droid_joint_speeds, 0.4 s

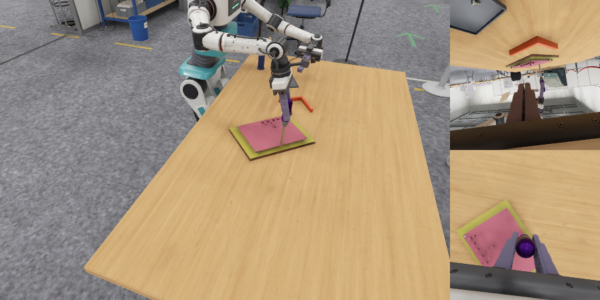R joints 86 66 -81 59 88 -79 -8, 555 -574 170, 26 0 -96, 0 -100 0, 32. L joints 55 14 -55 51 124 -72 90, 532 -68 136, -17 -95 -26, 98 -17 0, 2. Torso joints 344. Base. Camera 647 -1538 783, -26 72 -64, 94 34 0

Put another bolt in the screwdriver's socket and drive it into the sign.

[0.05, 0.01, 0.02, 0.02, -0.02, -0.06, 0.02, 1.00, 0.00, 0.01, 0.00, 0.02, 0.00, 0.00, 0.00, 0.98, 0.000, 0.000, 0.000, 0.000]
